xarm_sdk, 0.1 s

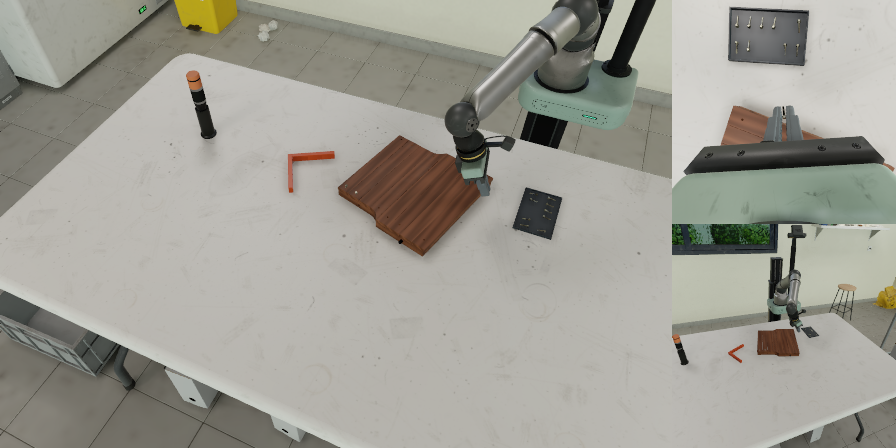R 644 -85 836, -7 38 -92, 99 16 0, 6. Base. Camera 1635 2 1849, -56 -29 -77, -42 91 -3
arm.set_servo_cartesian([644.4, -84.9, 835.5, -179.7, -22.9, 99.1])
arm.set_gripper_position(45)
base.move(0.0, 0.0, 0.0)

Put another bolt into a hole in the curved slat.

arm.set_servo_cartesian([661.9, -120.3, 842.6, -180.0, -13.6, 102.5])
arm.set_gripper_position(0)
